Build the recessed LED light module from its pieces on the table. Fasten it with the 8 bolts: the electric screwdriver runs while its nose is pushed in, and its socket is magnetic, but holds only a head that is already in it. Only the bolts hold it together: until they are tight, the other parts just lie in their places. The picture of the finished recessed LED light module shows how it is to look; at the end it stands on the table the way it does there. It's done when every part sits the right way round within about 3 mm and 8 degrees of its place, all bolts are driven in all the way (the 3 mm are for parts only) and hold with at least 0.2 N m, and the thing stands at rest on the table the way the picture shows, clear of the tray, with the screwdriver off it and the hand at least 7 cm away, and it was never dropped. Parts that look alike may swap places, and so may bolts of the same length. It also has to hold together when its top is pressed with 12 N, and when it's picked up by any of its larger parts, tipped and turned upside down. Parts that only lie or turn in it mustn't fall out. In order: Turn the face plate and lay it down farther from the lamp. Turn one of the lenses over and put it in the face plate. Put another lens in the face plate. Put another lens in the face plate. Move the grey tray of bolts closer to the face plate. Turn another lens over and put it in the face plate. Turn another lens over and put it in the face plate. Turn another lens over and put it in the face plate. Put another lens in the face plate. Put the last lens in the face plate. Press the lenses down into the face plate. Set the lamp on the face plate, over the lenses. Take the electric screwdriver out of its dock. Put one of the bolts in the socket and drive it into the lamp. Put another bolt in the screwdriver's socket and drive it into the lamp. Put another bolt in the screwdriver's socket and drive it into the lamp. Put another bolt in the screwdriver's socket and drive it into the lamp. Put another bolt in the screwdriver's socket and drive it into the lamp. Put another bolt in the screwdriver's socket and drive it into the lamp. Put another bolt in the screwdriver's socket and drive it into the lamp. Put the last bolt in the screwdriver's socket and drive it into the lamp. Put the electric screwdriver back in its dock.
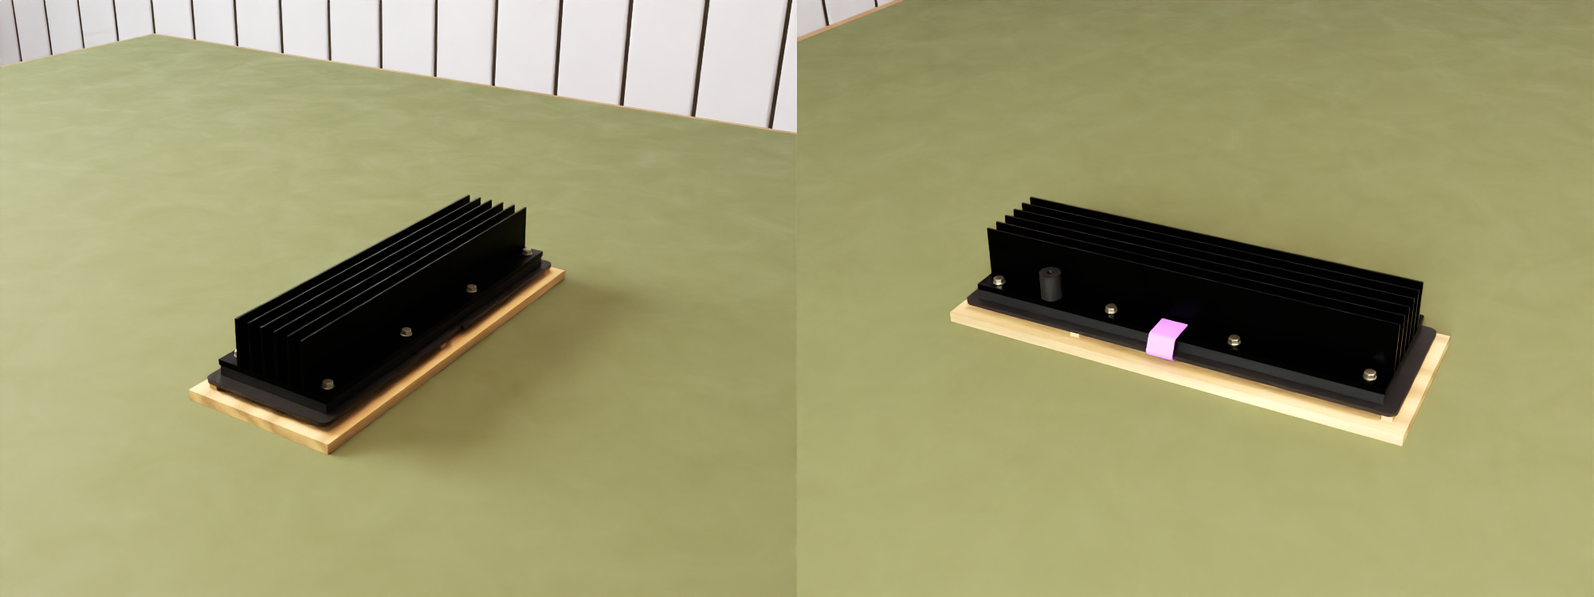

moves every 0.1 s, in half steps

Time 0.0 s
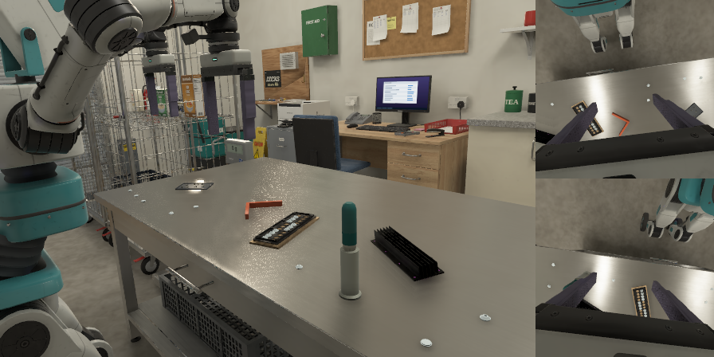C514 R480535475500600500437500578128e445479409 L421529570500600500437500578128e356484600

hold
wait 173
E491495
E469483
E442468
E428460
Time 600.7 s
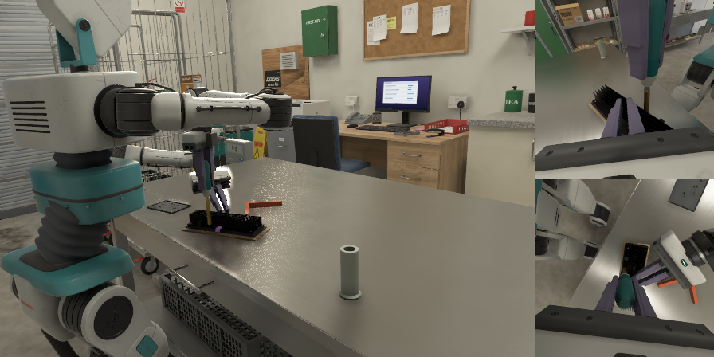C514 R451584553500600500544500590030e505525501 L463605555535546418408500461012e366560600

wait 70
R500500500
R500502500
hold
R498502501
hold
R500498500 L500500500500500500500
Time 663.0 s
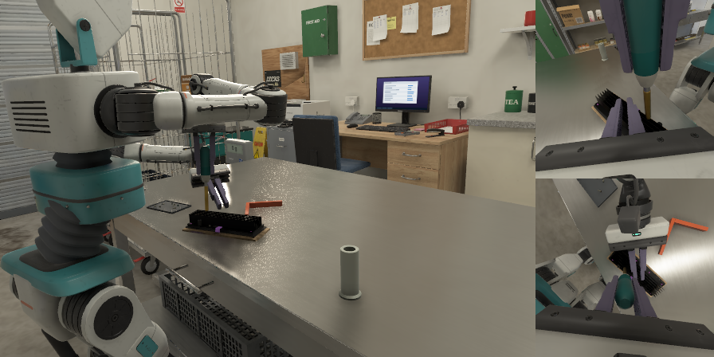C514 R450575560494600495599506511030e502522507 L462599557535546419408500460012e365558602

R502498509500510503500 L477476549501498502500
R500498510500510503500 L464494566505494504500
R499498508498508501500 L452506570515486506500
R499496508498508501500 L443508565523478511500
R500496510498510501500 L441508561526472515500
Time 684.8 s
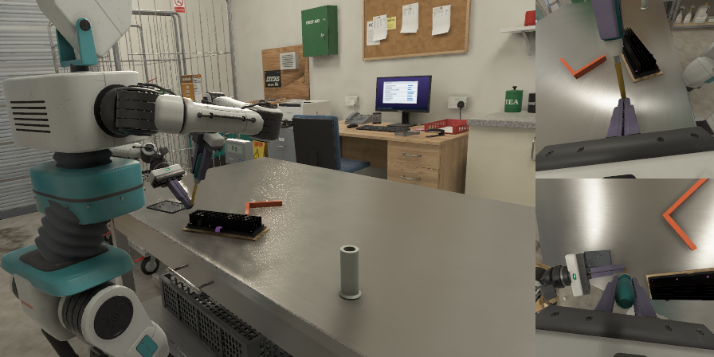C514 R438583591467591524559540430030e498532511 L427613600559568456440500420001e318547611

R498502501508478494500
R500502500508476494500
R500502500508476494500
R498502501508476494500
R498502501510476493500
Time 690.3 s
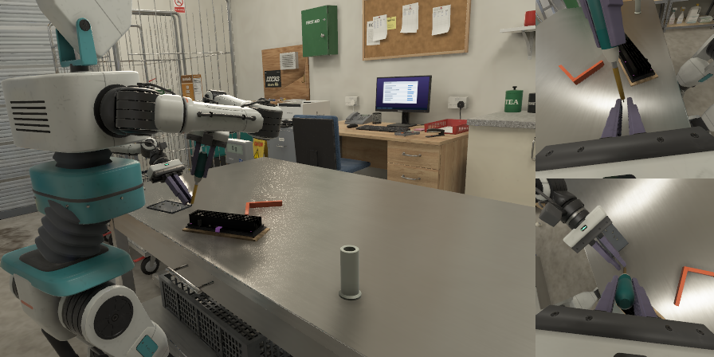C514 R440582590467592521594530514030e498530512 L427608598556567452435500424012e318545612

R535466484496466488500 L516480478499508498500
R545470474494460485500 L516484481500508500500
R551476467495456484500 L516484481500508500500
R551480462495456484500 L516482481500508500500
R551486457495458484500 L525482469499510498500
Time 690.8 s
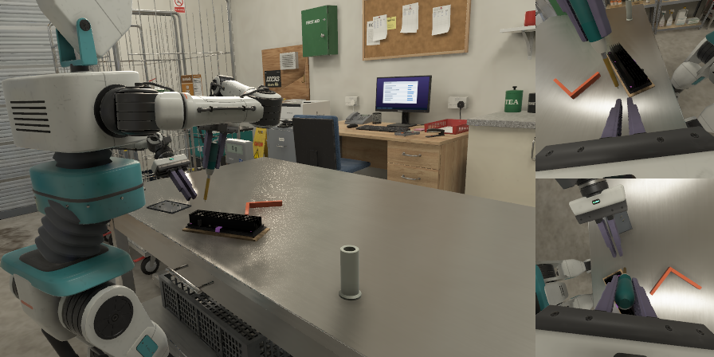C514 R452574583476597505586519548030e499523512 L431602593553567448429500429012e323545613

R551492455498460484500 L542486449497516500500e550500507
R551496452501462484500 L554488432497518500500
R552496449501462484500 L561490428500520500500
R549496449501462484500 L560494426500520500500
R549496451501464484500 L558498427499518498500
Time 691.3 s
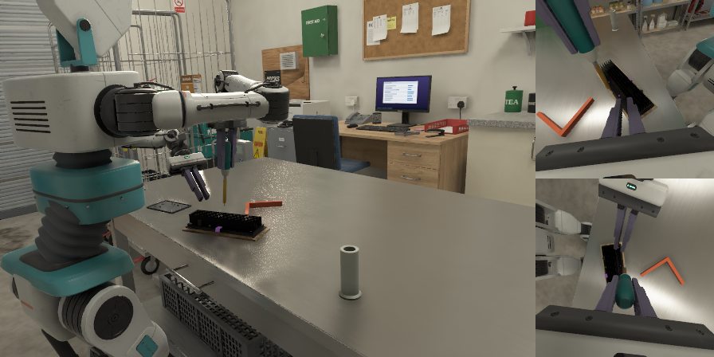C514 R466573570491600499564507577030e504520503 L446599575543566438418499443012e343546614

R544496455500468487500 L558500430499518498500
R535496459501474492500 L557502433499518498500
R526498468502482493500 L550504440499518498500
R516498478502488496500 L538506454500514497500
R508498487500494497500 L527506465500510497500
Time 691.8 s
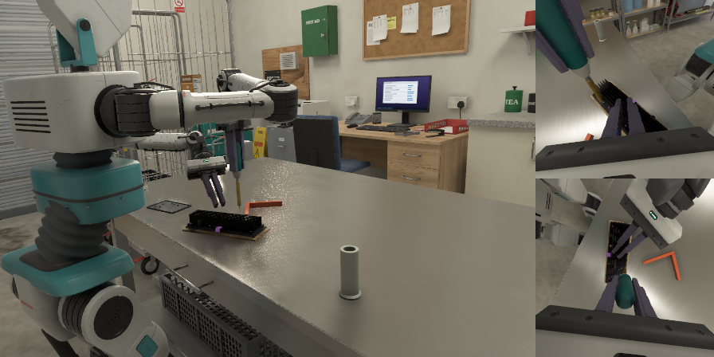C514 R475573560499600500546500589030e508519493 L459600559533565431410500457012e363549608

R502500496499498498500 L516504478500506500500
L509502488500504500500
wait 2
L500500500
hold
R500498500
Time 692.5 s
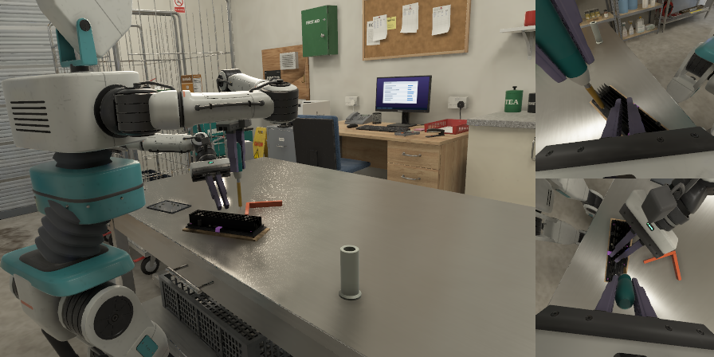C514 R475573559500600500544500590030e508519493 L463601554530565430408500461012e368550606

hold
hold
hold
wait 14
R498502501 L500502500
R496510501 L500506500
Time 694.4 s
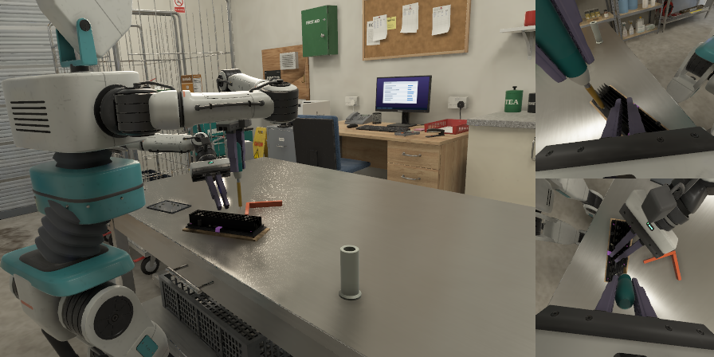C514 R475573559500600500544500590030e508519493 L463601554530565430408500461012e368550606

R494520502 L500510500
R492530503 L500514500
R494534502 L500516500
R497528500 L501516502
R499518498 L501514502
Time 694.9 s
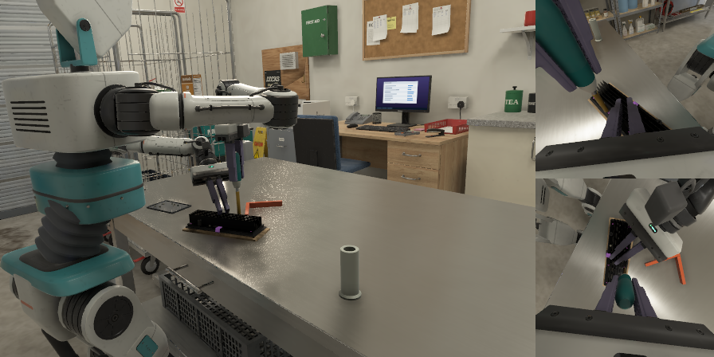C514 R474581560500600500544500590030e508523493 L463605555530565430408500461012e368551605

R498510497 L500510500
R499504498 L499506498
R500502500
hold
R500500497
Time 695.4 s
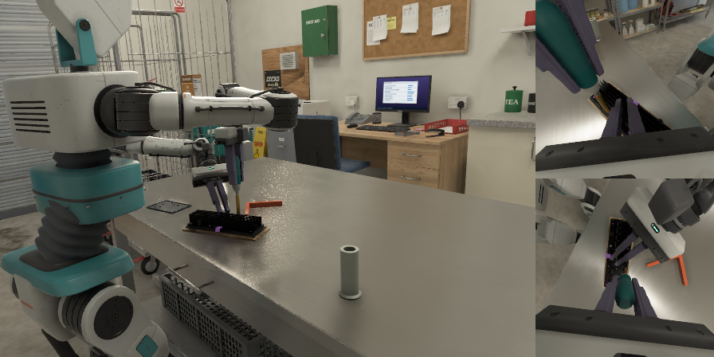C514 R474583559500600500544500590030e508524493 L463605554530564430408501461012e368552604

hold
R503500500
R502500503
R498498504
R497498502
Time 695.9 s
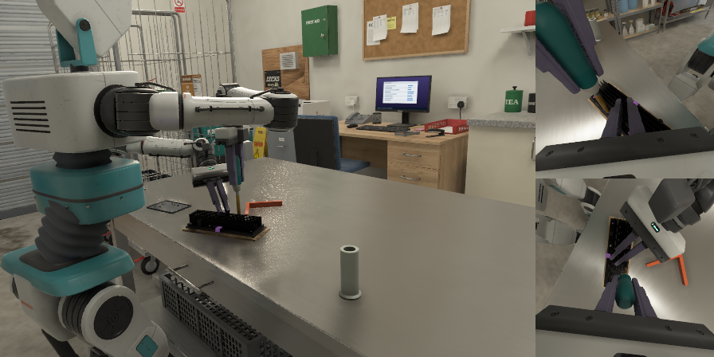C514 R474583559500600500544500590030e508524493 L463605554531564430408501461012e368552604

R496500498
R501500494e502494493
R505500496
R506500501 L500506500
R501500504
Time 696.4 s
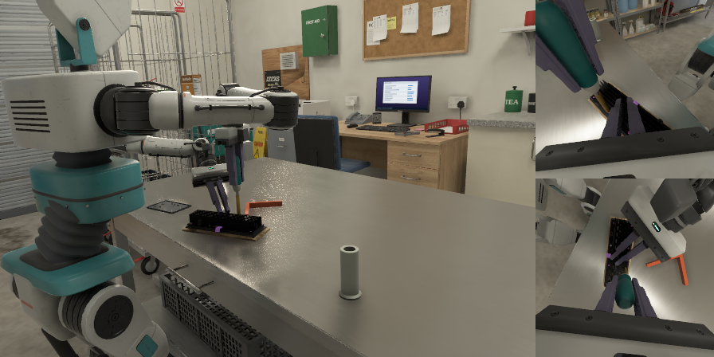C514 R474583559500600500544500590030e508523492 L463605554531564430408501461012e368552604

R496500505
R496500501
R496500498
R499502498
R502502499
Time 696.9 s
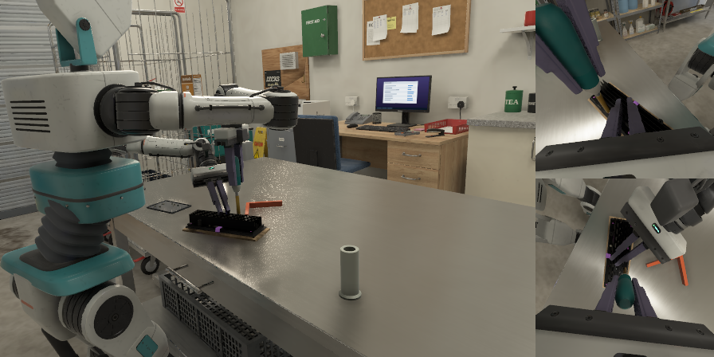C514 R474584559501600500544500590030e508523493 L463605554531564430408501461012e368552604

R501502502
R500502500500500503500
hold
hold
hold
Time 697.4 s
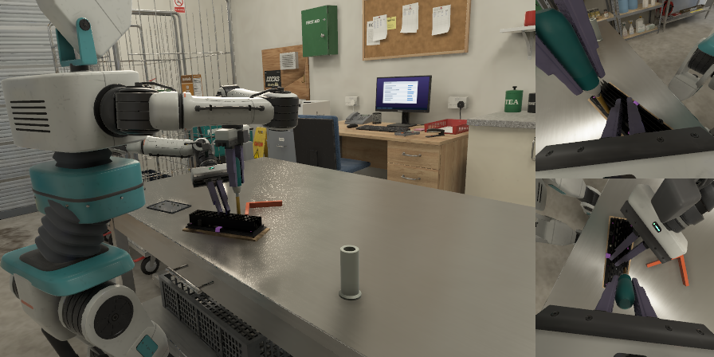C514 R474584559500600500544500590030e508524493 L463605554531564430408501461012e368552604

hold
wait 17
R498500501
R500504500
R500506500
R499506498
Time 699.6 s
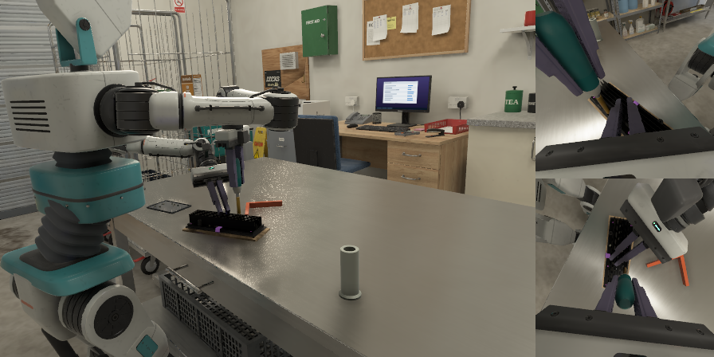C514 R474585559500600500544500590030e508524493 L463605554531564430408501461012e368552604

R499510498
R497512500
R497512500
R499512498
R499512498
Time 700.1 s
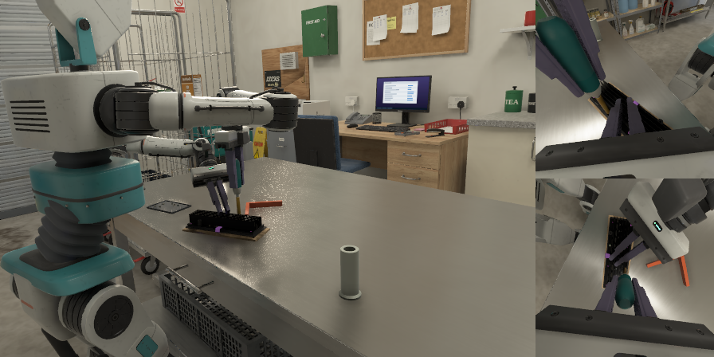C514 R474586559501600500544500590030e508524493 L463605554531564430408501461012e368552604

R499514498
R499514498
R499514498
hold
hold
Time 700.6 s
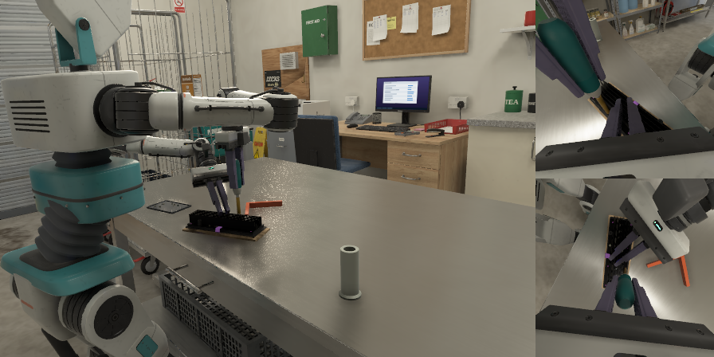C514 R474586559501600500544500590030e508524492 L463605554531564430408501461012e368552604

hold
hold
hold
hold
hold
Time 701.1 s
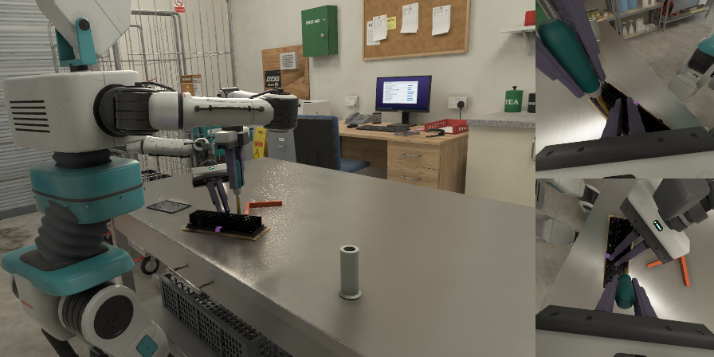C514 R474586559501600500544500590030e508524492 L463605554531564430408501461012e368552604

hold
hold
hold
hold
hold
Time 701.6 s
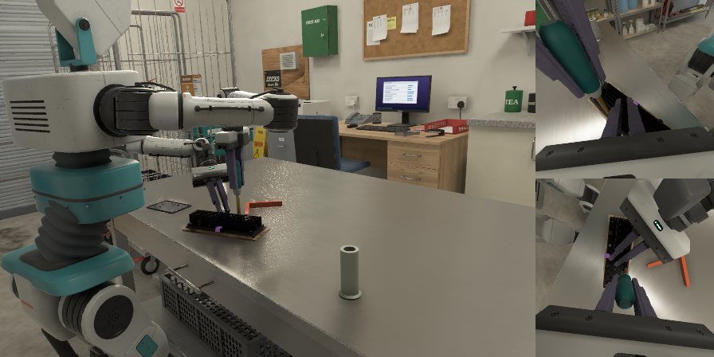C514 R474586559500600500544500590030e508524492 L463605554531564430408501461012e368552604

hold
hold
hold
hold
hold
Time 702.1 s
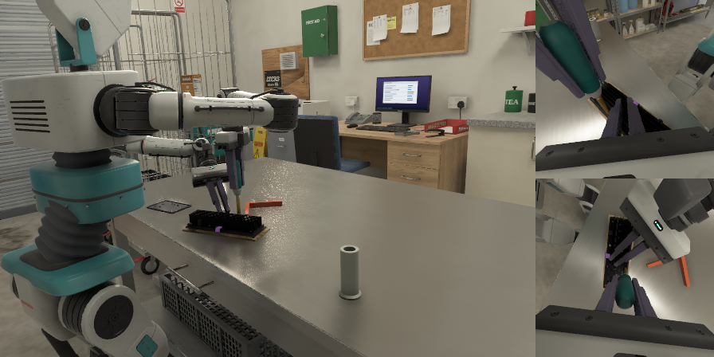C514 R474586559500600500544500590030e508524492 L463605554530564430408501461012e368552604

hold
hold
hold
hold
hold
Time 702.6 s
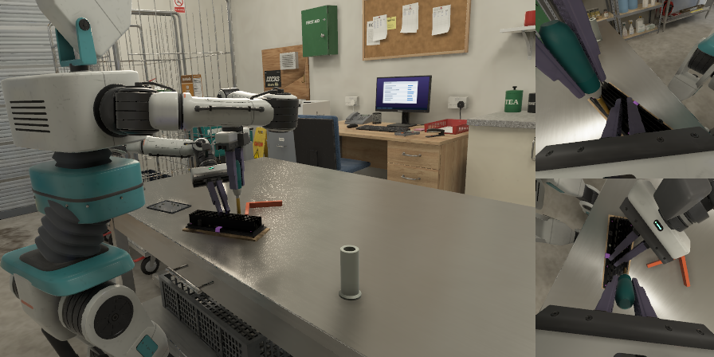C514 R474586559500600500544500590030e508525492 L463605554530564430408501461012e368552604

hold
hold
hold
hold
hold
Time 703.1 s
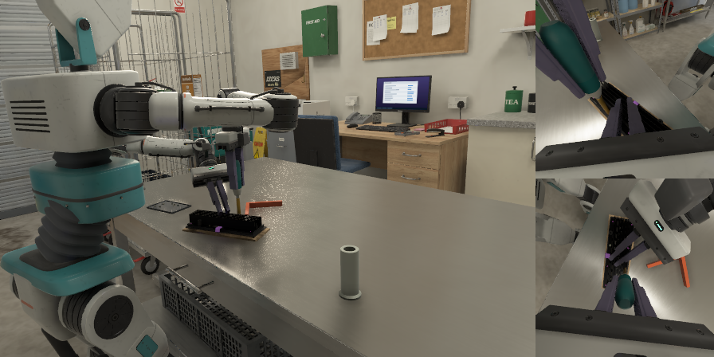C514 R474586559500600500544500590030e508525492 L463605554531564430408501461012e368552604

hold
hold
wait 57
R499508498
R499502498
R500496500
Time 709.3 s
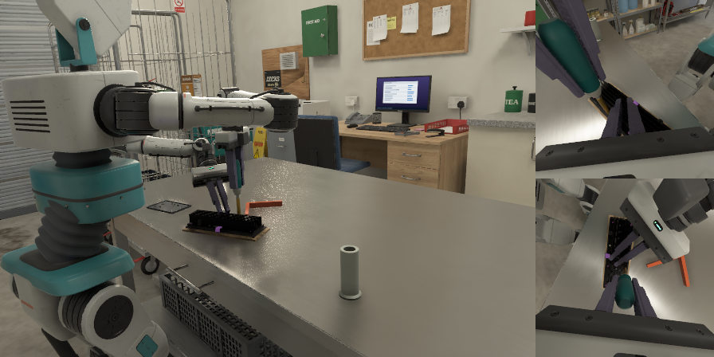C514 R474586559500600500544500590030e508524492 L463605554530564430408501461012e368552604

R500488500
R500474500
R500454503
R502452506500502500500
R499468508497510500500
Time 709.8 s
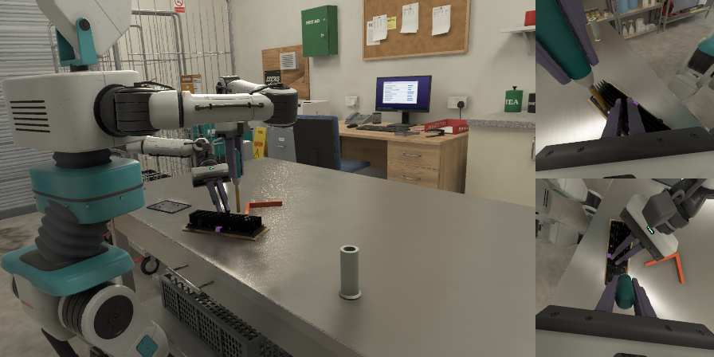C514 R474577560499600500546501589030e508521493 L463605554530564430408501461012e368552604

R496484511497518500500 L498504501
R494492509497520500500 L498492501
R493492510497520500500 L492482506502498503500
R493490510497520500500 L479476523508496504500
R491490514494526499500 L461482544512492506500
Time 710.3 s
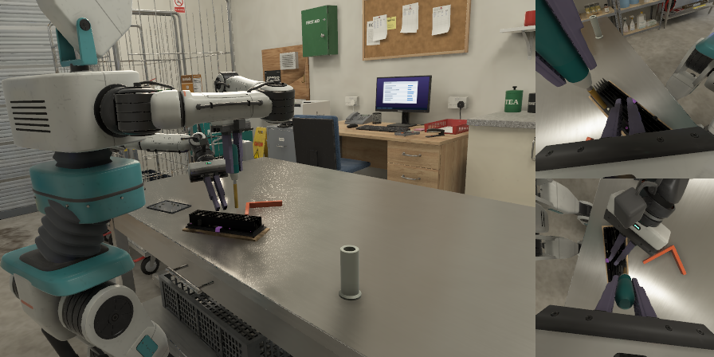C514 R472575562499600497561503579030e506519498 L461602557530567432409500459012e366549607

R483492525491548502500 L447490559516486508500
R476492535490566503500 L438498568520484510500e435458536
R474490539488572504500e476472545 L434502572521484512500
R476490538489572506500 L435502573520484513500e439462525
R477494537492570506500e483486528 L435500573520486513500
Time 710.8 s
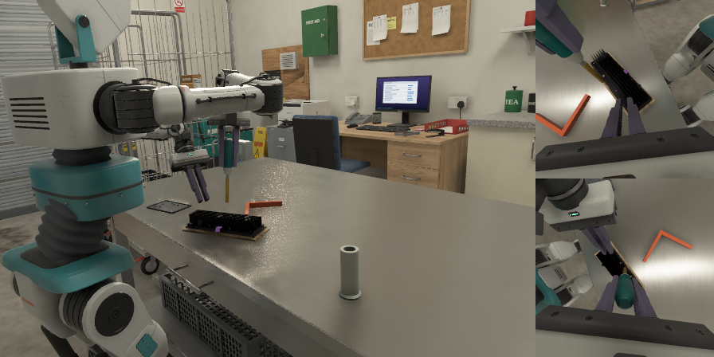C514 R466573572490599488596513525030e500516510 L442602578532582452417500445012e348538616

R479496535493570508500 L434502572519486516500e448470517
R478492534494570509500e493496510 L439498573519484516500
R476498525494570512500 L436506572518484517500e457478509
R478492524497570512500e506502491 L439500575519484516500
R476496518500570513500 L432506570518484517500e460482503
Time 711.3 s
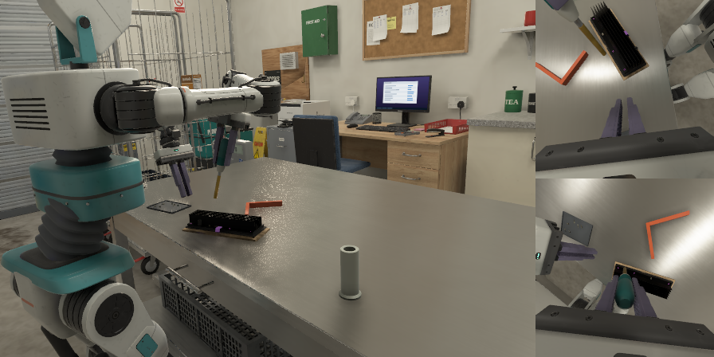C514 R460572580474596494591522465030e499517513 L426602596526592471425500434012e334529618

R472494516501568512500 L435502570518484517500
R470500513500568513500 L431510568517484520500
R468494511502566513500 L434506572517484520500
R468496507503560510500 L434512572517484520500
R472496503503550508500 L437518569515482521500
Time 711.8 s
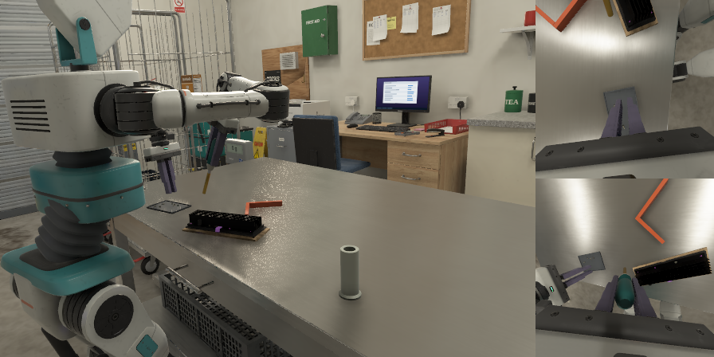C514 R452571583466593515550531419030e503519505 L408603616513599490437500423012e325525618

R477498502503538508500 L437524566517482522500
R486498501502526506500 L441530561517482522500
R493498500502514503500 L448536554513484520500e508498501
R496498501501506502500 L459536543510486517500
L471530531510490513500
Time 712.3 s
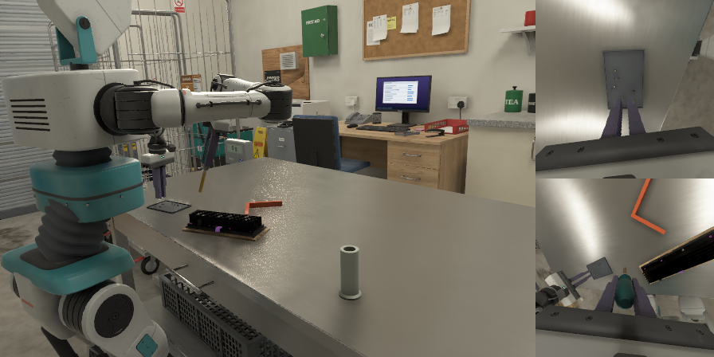C514 R448570584467591525529535411030e505520501 L392613633493600504451500413012e325525618

L482522519506494511500
L491512512505496506500
hold
hold
hold
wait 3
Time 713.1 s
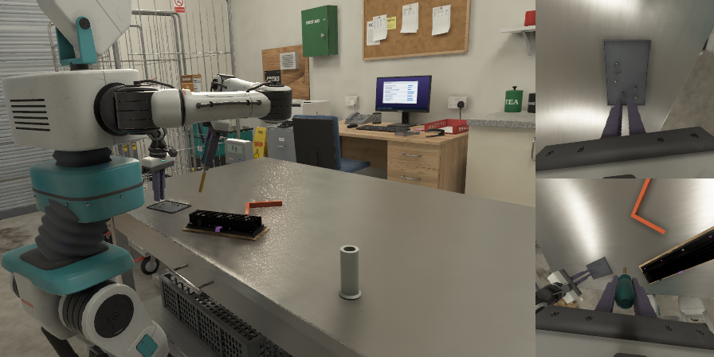C514 R448570584467591525529535411030e505520501 L390615635489599506453500412012e327526618

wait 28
L500504500
L502506499
L503508498500498500500
L504510499
L503510500
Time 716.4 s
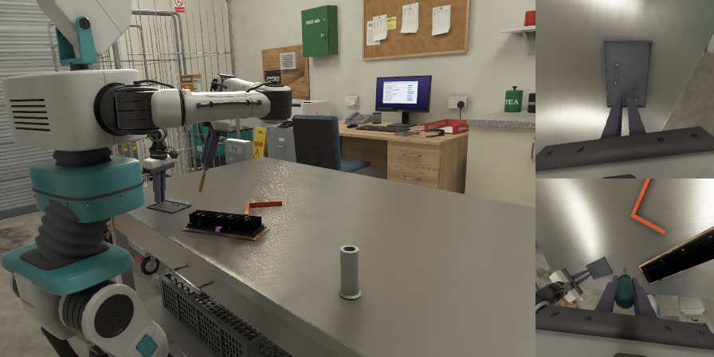C514 R448570584467591525529535411030e505520501 L391617634489599506454500411012e328527618

L502510499500498500500
L500508500
L500504500
L500504500
L500504500
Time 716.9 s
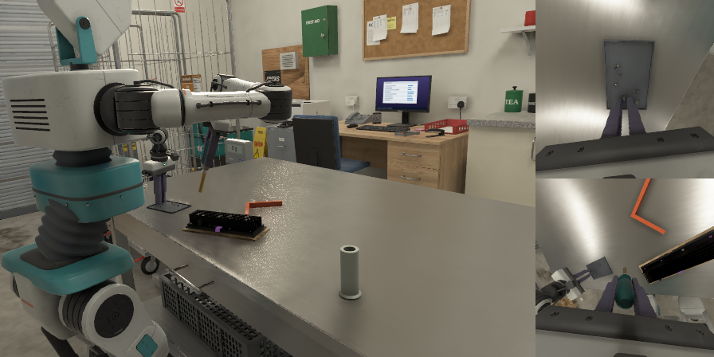C514 R448570584467591525529535411030e505520501 L391619634489599506455500411012e328528618

L500504500
L500504500
L500506500
hold
L500500500
hold
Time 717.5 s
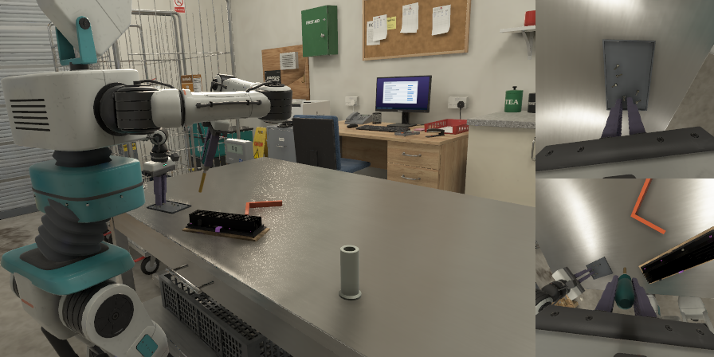C514 R448571584467591525529535411030e505520501 L391619634489599506455500411012e329528618

hold
hold
hold
hold
L500500500500500500488
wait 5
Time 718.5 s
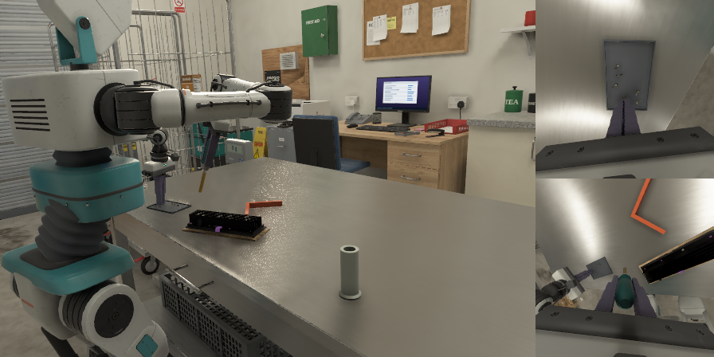C514 R448570584467591525529535411030e505520501 L391619635489599506455500411002e329528618

hold
hold
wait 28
L499492498
L500484497499500498500
L505472496495502494500
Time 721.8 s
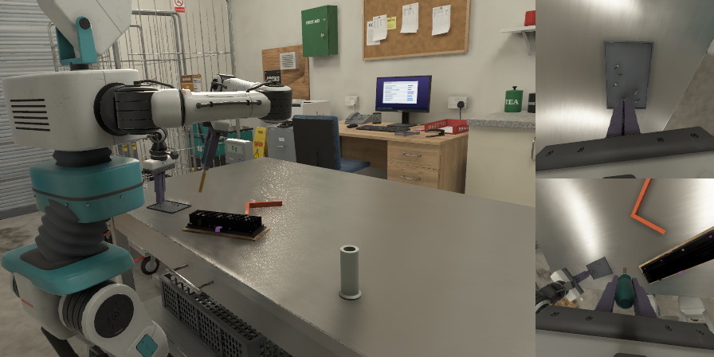C514 R448570584467591525529535411030e505520501 L391618634489599506455500411002e328527618

L511462492493504488500
L521454482489504478500
L531452472484506472500
L543460461479506465500
L555474449478508464500
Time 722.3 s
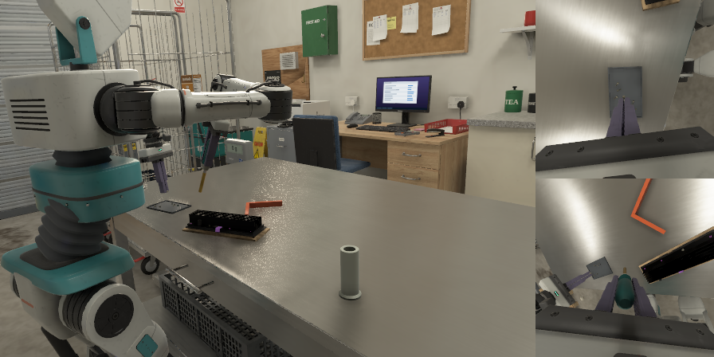C514 R448570584467591525529535411030e505520501 L400605626515598491450500413002e318525617

L560488440478508464500
L564498438478506464500
L565504437479506465500
R498500501 L567510436478508467500
R495510504 L562518439478508467500e505536494
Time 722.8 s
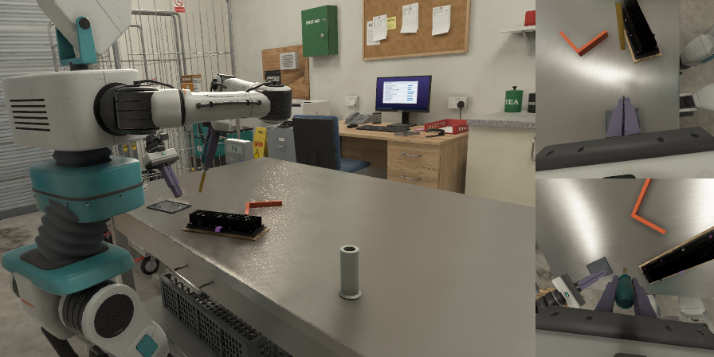C514 R448571584467591525529535411030e505520501 L418606609544585469443499418002e316532615

R489522508 L553524448478506467500
R481534514 L545528459481504472500
R476542518 L533530471485504476500
R478536514 L521522482488504484500
R486520508 L510514487494502492500
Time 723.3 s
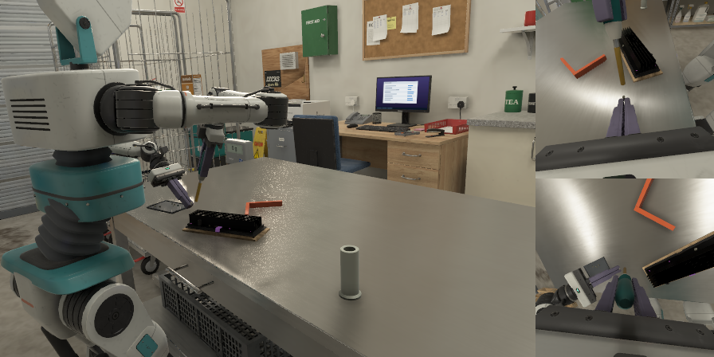C514 R443580587467591524529535411030e502524506 L427613600558568456440500420002e318543612

R494508502 L504506495498500497500
L500502497
hold
hold
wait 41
R495498506
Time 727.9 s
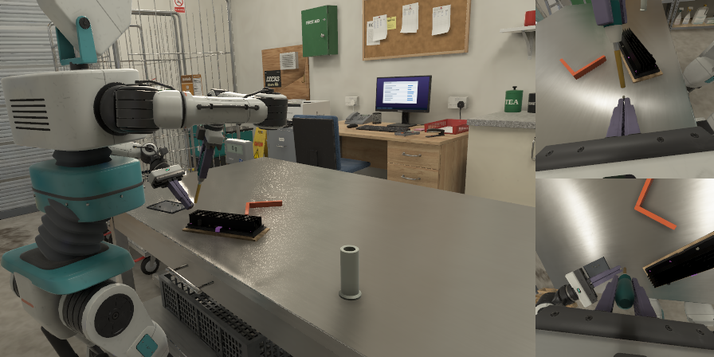C514 R442581588467591525529535411030e502524506 L427613599559567455440500420002e318544612

R485496514
R482500516
R484508512
R492510506
R498508501
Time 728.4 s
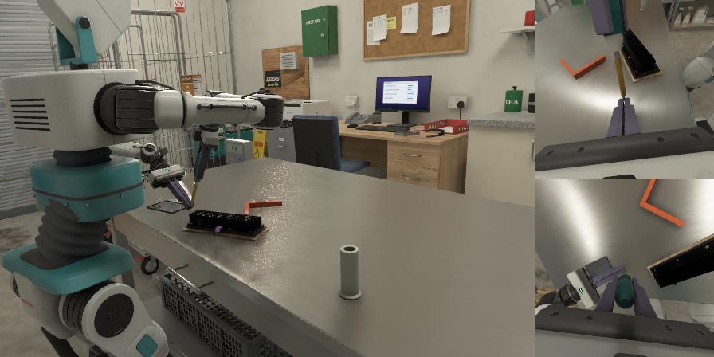C514 R438582591467591525529535411030e500525510 L427613599559567455440500420002e318544612

R498504501
hold
R497500502
R496498501 L500498500
hold
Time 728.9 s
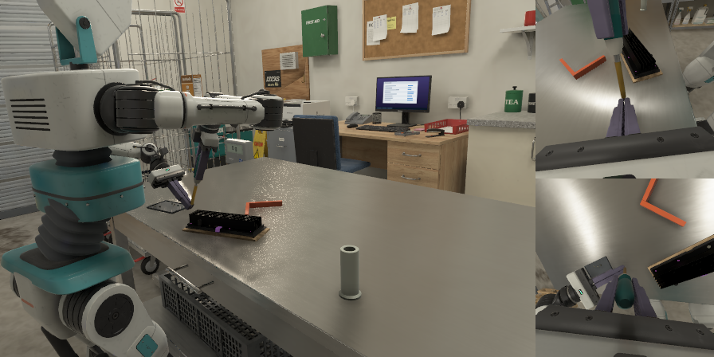C514 R438583591467591525529534411030e499525511 L427613599559567455440500420002e318544612

R498498497
R500500497
R502500499
hold
R500498500
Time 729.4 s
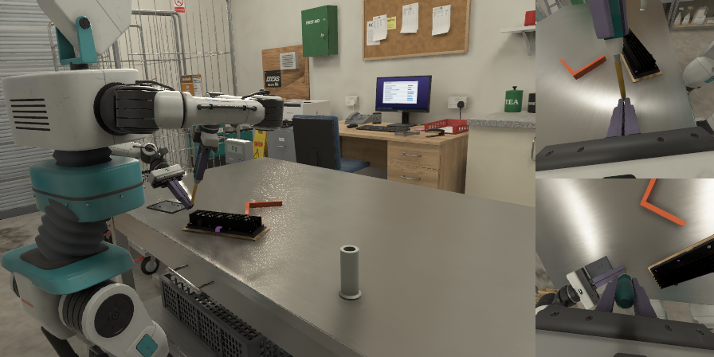C514 R438583591467591525529535411030e500526510 L427613599559567455440500420002e318544612

hold
R500498500
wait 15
R500500500500496500500
R498502501503488498500
R496504501506480495500
R497502500508478494500
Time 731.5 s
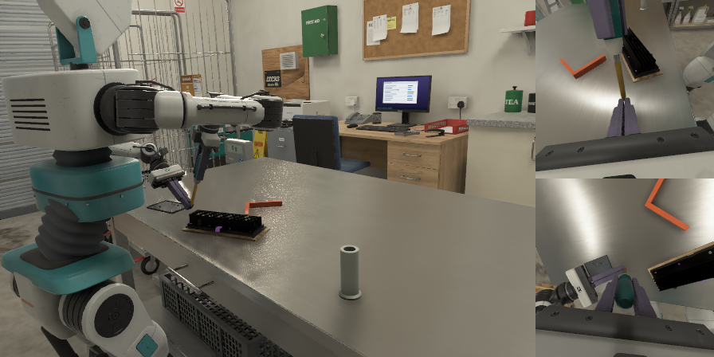C514 R438584591467591524537536415030e499526511 L427614600559567455440500420002e318544612

R500500500508478494500
R500500500508476494500
R498500501508476494500
R498502501508478494500
R498500501509478496500
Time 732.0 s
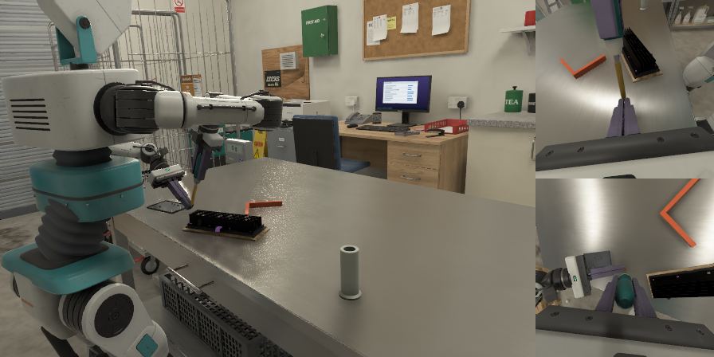C514 R438583591468591524557539428030e499526511 L427614600559567455440500420001e318544612

R500502500509476496500
R500502500509476496500
R500502500508478494500
R500500500508478494500
R500500500508478494500
